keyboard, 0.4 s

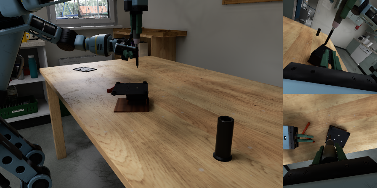R -22 55 1001, -1 100 0, 49 0 -87, 35. L -60 173 1096, 19 11 -98, -94 -25 -21, 10. Base. Camera 356, -1 31 95, 100 2 0

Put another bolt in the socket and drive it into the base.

R> f50 w5 x35 L> a47 f18 w79 i5 q6 j29
